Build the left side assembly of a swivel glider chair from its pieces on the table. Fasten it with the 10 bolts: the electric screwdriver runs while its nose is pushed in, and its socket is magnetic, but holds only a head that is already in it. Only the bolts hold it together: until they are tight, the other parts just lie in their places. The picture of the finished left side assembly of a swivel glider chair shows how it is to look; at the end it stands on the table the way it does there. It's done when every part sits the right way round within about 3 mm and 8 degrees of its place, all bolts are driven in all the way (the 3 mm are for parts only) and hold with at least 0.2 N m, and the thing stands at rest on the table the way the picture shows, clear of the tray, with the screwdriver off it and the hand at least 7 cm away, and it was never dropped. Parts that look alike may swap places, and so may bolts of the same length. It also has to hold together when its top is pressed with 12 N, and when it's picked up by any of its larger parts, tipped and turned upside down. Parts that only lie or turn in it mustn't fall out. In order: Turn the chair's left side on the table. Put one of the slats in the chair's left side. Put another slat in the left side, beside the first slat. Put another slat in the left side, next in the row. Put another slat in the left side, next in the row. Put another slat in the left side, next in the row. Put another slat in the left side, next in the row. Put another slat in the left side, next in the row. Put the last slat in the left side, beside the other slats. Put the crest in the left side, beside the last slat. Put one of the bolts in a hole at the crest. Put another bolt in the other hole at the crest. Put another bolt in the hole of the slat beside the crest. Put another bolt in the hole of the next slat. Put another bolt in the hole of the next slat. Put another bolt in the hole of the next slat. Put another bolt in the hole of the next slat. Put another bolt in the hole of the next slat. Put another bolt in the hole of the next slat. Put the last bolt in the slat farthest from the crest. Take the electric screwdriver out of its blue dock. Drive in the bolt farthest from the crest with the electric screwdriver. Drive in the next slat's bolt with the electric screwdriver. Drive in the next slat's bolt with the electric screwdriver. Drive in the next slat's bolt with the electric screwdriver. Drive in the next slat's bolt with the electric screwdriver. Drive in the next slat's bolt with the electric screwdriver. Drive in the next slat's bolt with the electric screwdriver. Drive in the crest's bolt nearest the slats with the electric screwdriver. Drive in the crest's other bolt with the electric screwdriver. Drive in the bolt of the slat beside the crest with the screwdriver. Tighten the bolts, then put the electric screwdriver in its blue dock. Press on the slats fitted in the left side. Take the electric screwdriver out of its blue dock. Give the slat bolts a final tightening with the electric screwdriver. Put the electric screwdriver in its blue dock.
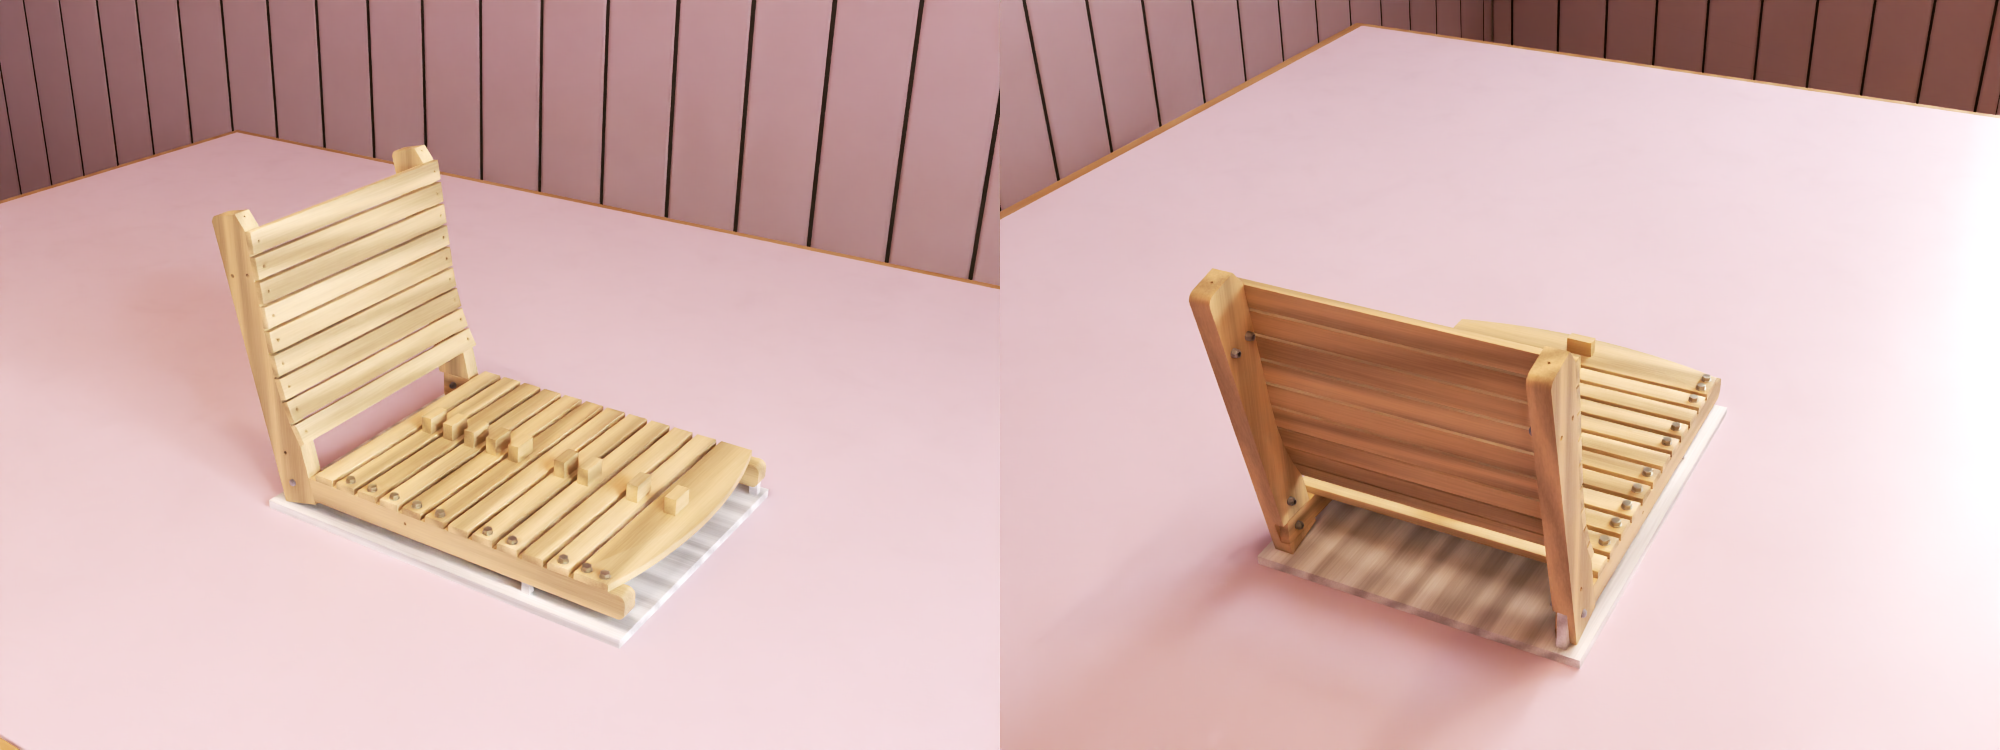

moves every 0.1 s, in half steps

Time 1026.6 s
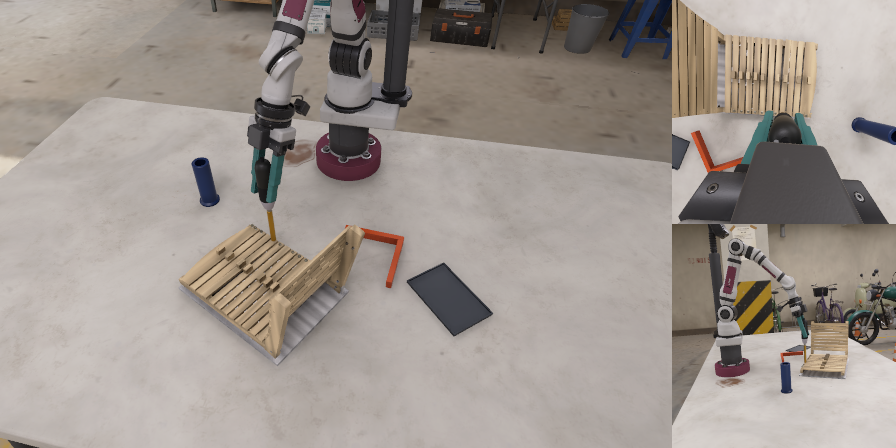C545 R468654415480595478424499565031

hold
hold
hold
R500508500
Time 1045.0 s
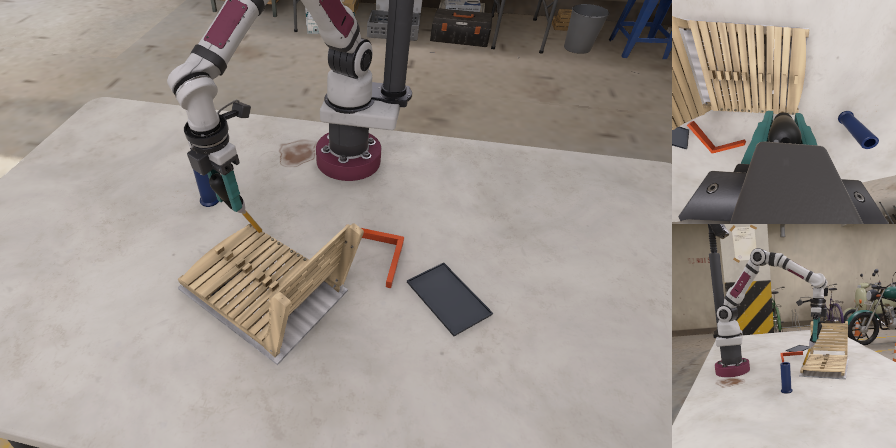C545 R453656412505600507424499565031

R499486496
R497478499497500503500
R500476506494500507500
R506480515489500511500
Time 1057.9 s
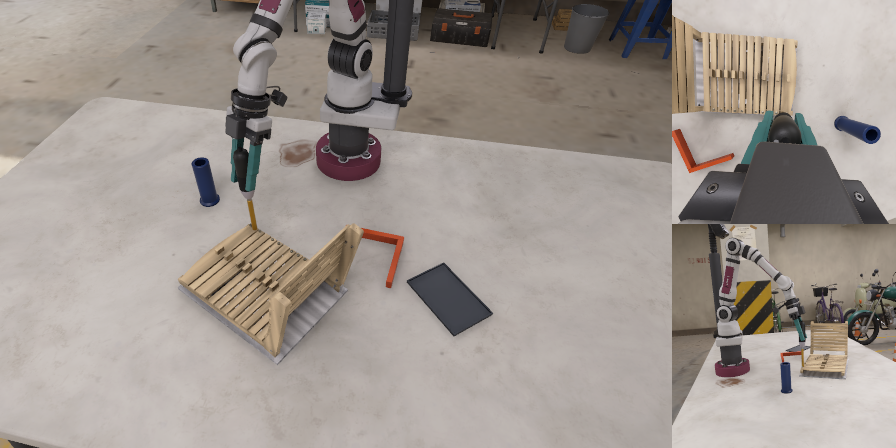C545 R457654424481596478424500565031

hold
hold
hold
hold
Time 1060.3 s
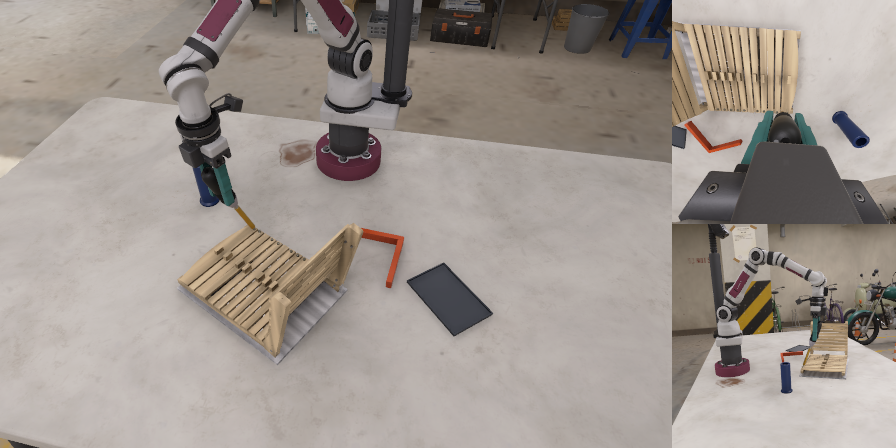C545 R449653415504600505424500565031

R507480519485500512500
R511482528479500519500
R515484533476500522500
R516490537474500523500
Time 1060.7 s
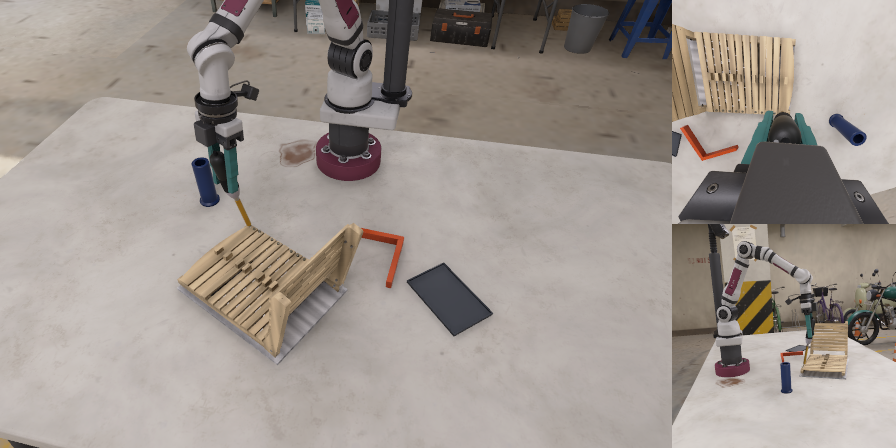C545 R451650419491599491424499565031

R515496533477500518500
R512502525483500513500
R508504514492500507500
hold
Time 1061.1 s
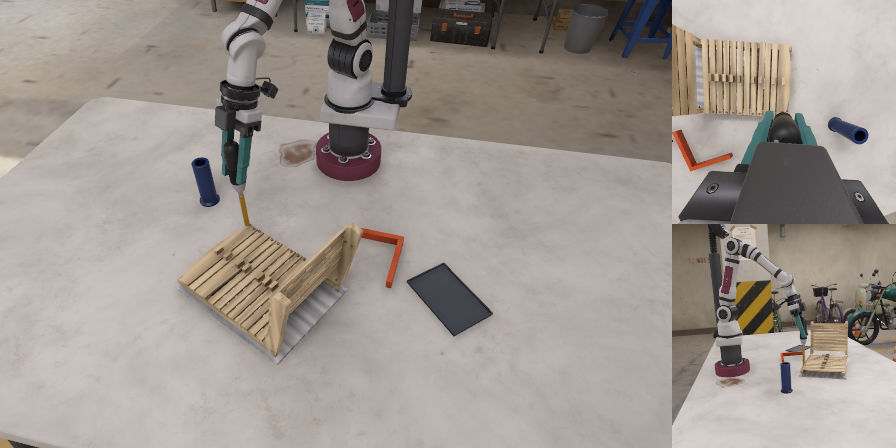C545 R454650425481596478424500565031

hold
hold
hold
hold
hold
R500498500
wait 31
R501498502
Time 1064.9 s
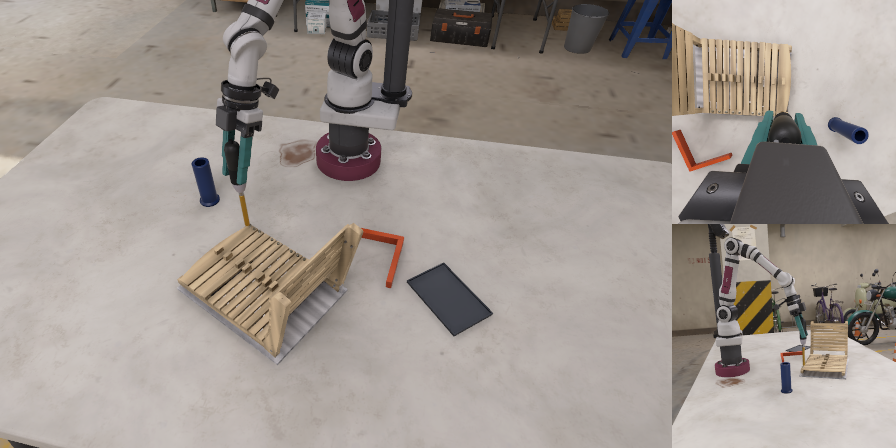C545 R454650425481596478424500565031

R505500507
R506500510
R505502507
R501504504
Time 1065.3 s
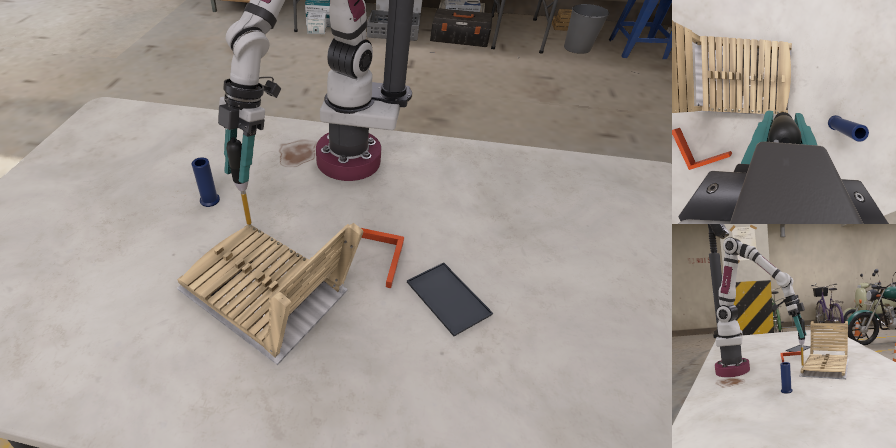C545 R454650426481596478424500565031

R500508500
R500508500
R500506500
R500508500
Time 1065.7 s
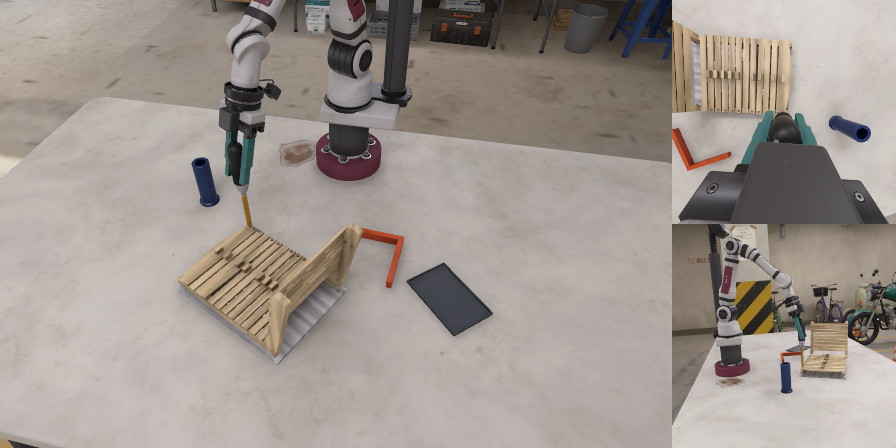C545 R454652426481596478424500565031

R500510500
hold
hold
hold
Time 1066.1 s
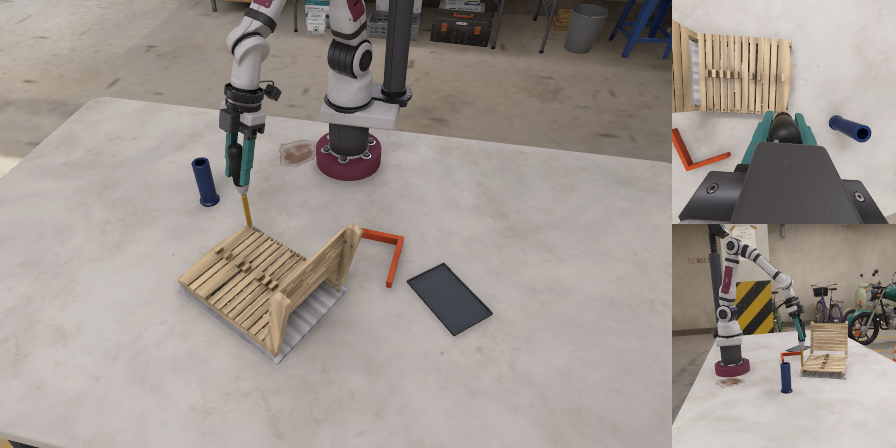C545 R455652426481596479424500565031

R500506500
hold
hold
R500508500
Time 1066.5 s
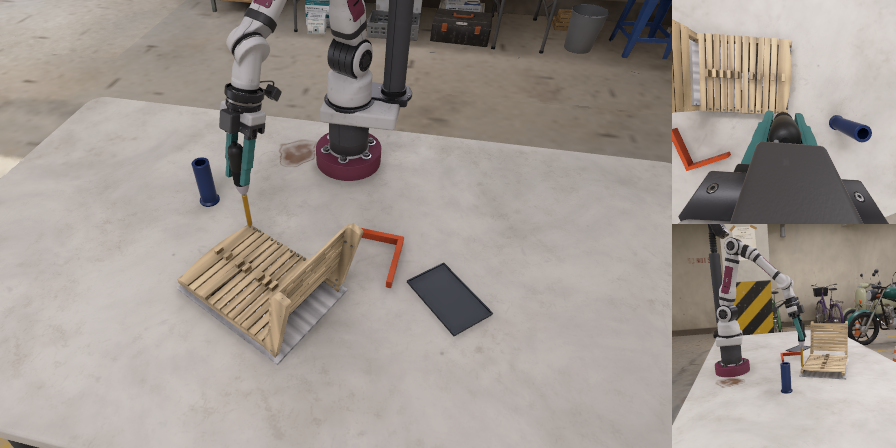C545 R455652426482596479424500565031

hold
R500506500
hold
R500506500
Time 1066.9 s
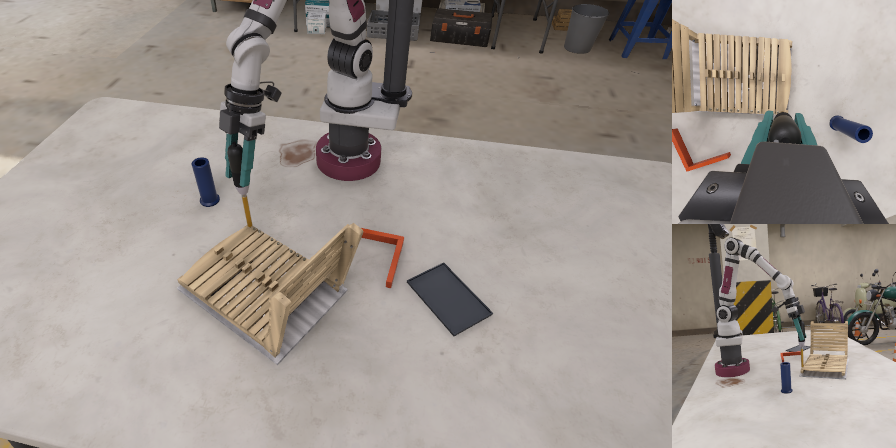C545 R455653426481596478424500565031

hold
R500506500
R500506500
hold
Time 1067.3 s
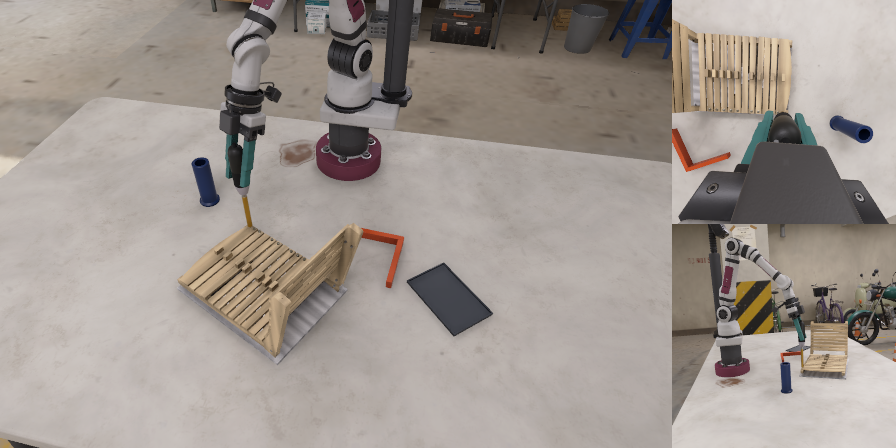C545 R455653426481596478424500565031

R500506500
hold
R500508500
hold
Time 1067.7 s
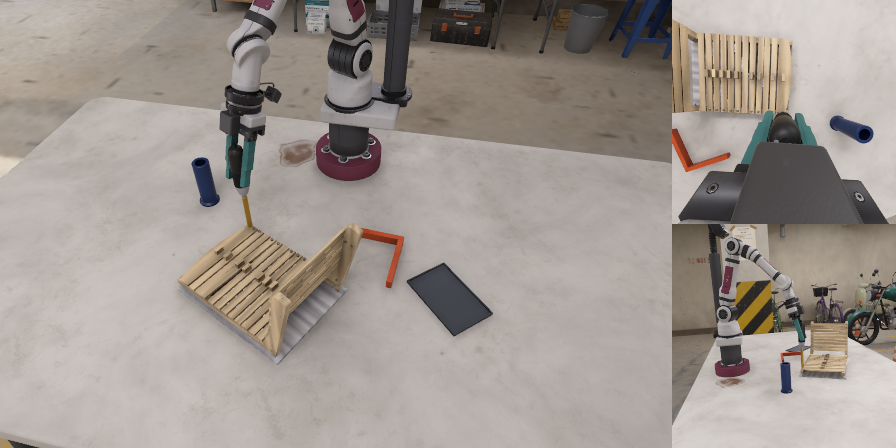C545 R455653426481596478424500565031

hold
hold
hold
hold
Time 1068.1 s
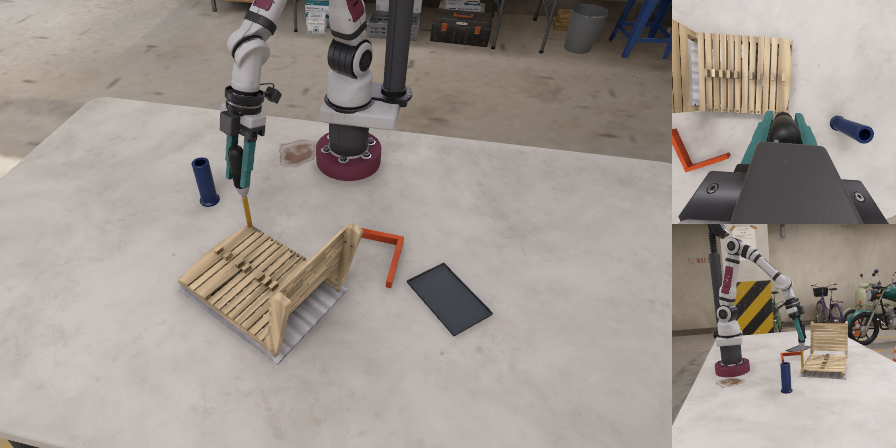C545 R455654426481596478424500565031

R500508500
hold
hold
hold
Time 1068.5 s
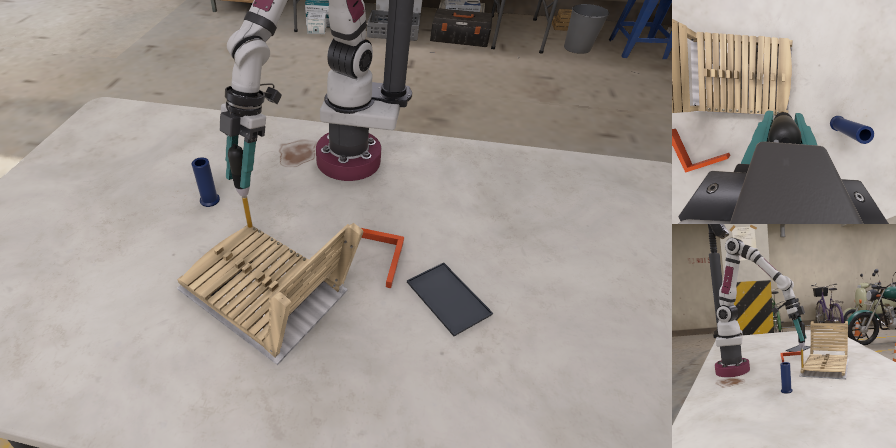C545 R455654426481596478424500565031

hold
hold
hold
R500508500
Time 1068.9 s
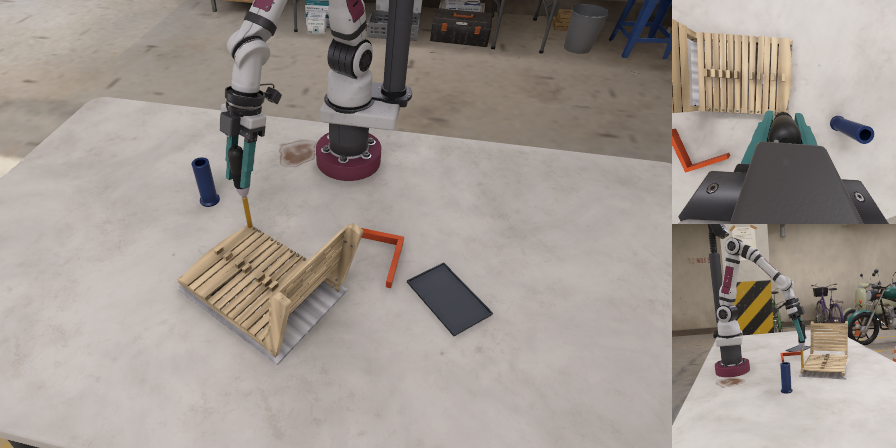C545 R455654426481596478424500565031

hold
hold
hold
hold
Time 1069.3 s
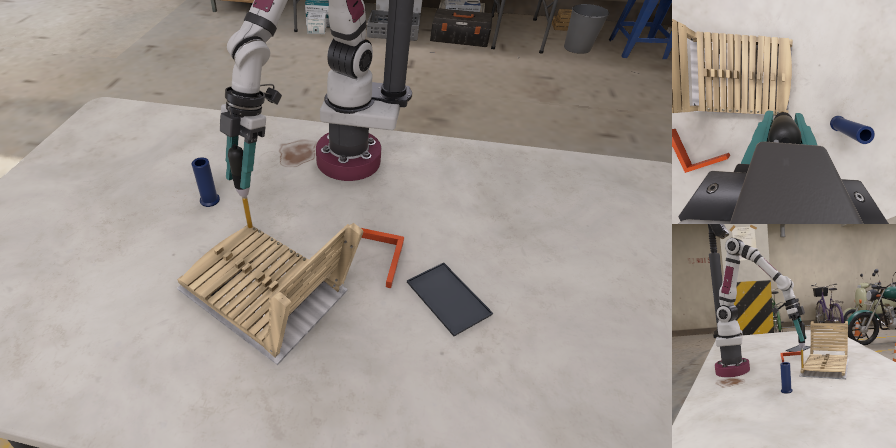C545 R455654426481596478424500565031

hold
hold
hold
hold
